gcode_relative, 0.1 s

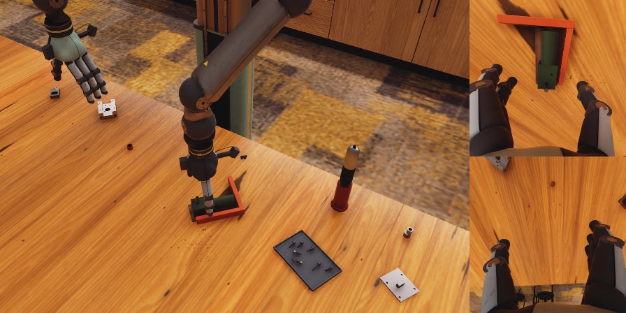R 559 -6 1049, 0 0 -100, 0 100 0, 126, tips 0 -75 145, 23 74 147, 0 74 147, -23 74 147. L 535 371 840, -2 0 -100, 67 74 -1, 103, tips 0 61 149, 23 -78 145, 0 -60 150, -23 -78 145. Base. Camera 1128 845 1679, -61 -39 -69, -54 84 0

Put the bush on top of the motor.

T2 G91 G1 X0.0 Y0.0 Z0.0 A0.0 B0.0 C0.0 S126.1
